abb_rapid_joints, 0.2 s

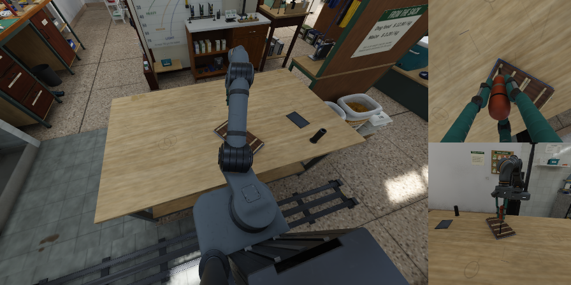R joints -4 25 52 56 -25 86 126, 664 -164 178, 0 0 -100, 13 -99 0, 33. Torso joints 743. Base. Camera 8 148 805, 54 -16 -83, -29 -96 0
MoveAbsJ [-3.7,24.9,51.6,56.3,-25.0,85.6,126.3], vmax, fine, tool0;
g_MoveTo 33.5;
Set_torso [743.0];
Set_base [0.0,0.0,0.0];

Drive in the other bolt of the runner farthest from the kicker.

MoveAbsJ [-3.4,24.7,51.4,56.2,-24.9,86.1,125.9], vmax, fine, tool0;
g_MoveTo 0.0;
Set_base [0.0,-0.1,0.0];
